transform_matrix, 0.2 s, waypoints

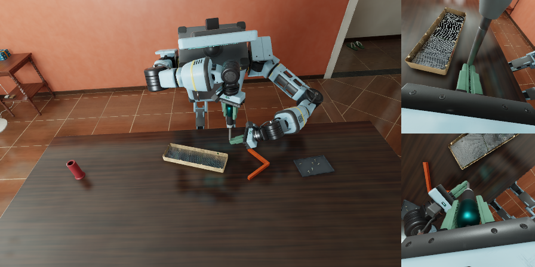R 463 57 239, 0 0 -100, -57 -82 0, 34. L 465 71 74, -23 -83 -50, -96 27 0, 1. Base. Camera 1240 -22 887, -72 -5 -69, 0 100 -8
right matrix: 0.821 -0.571 0.004 0.463 -0.571 -0.821 -0.002 0.057 0.004 -0.001 -1.000 0.239; gripper: 0.034
left matrix: -0.139 -0.963 -0.233 0.465 -0.484 0.271 -0.832 0.071 0.864 -0.003 -0.503 0.074; gripper: 0.001
base: 0.000 0.000 0.000

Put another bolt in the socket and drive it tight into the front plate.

right matrix: 0.821 -0.571 0.003 0.462 -0.571 -0.821 0.002 0.057 0.001 -0.004 -1.000 0.240; gripper: 0.020
left matrix: -0.139 -0.963 -0.231 0.465 -0.485 0.270 -0.832 0.071 0.863 -0.003 -0.504 0.073; gripper: 0.012
